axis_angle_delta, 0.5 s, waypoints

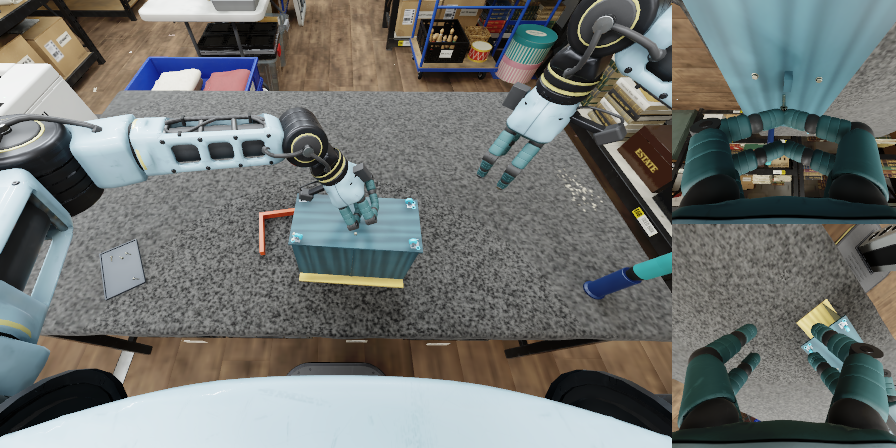R 453 -291 1100, 1 0 -100, -70 71 -1, 56, tips 18 -36 131, 19 36 131, -19 36 131, -19 -36 131. L 435 -71 986, -2 -54 -84, 100 -2 -1, 0, tips 19 6 109, 19 -6 109, -19 -6 109, -19 6 109. Base. Head 0 58. Camera 123 -2 1440, 53 0 -85, 0 -100 0

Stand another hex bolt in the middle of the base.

right position: 0.0 0.1 0.0; gripper: 5.6; thumb: 0.0 0.0 0.0; index: 0.0 0.0 0.0; middle: 0.0 0.0 0.0; ring: 0.0 0.0 0.0
left position: 0.0 -1.5 -0.1; rotation: -0.39 -0.02 -0.92 2.8; thumb: 0.0 -0.4 -0.3; index: 0.0 0.6 -0.5; middle: 0.0 0.5 -0.4; ring: 0.0 -0.5 -0.4
base: 0.0 0.0 0.0
